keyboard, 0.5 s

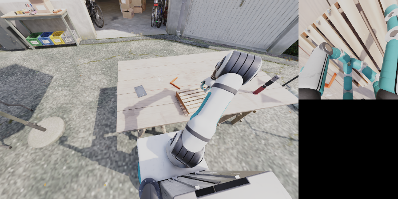R 501 681 576, -1 100 -1, -96 -1 -28, 0, tips 0 -8 132, 97 -31 141, 5 7 132, -5 6 132, -98 -32 141. Base. Head -11 55. Camera 1573, 0 82 58, 100 0 0

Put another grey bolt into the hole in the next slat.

> d82 f21 s10 e1
